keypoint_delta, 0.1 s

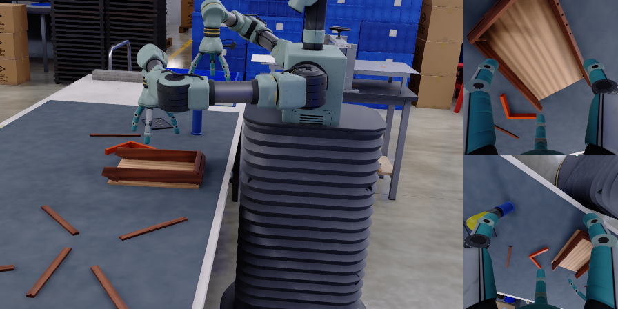R -62 384 1975, 0 100 0, -8 0 -100, 142, tips 0 -82 147, 71 41 147, -71 41 147. L -231 511 1646, 1 100 0, -8 0 -100, 142, tips 0 82 147, 71 -41 147, -71 -41 147. Base. Camera 652, 2 33 94, 100 -5 0

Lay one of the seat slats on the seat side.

R500500500500500500500500500 L502502487484499508517500491t500491500i493504500m507504500
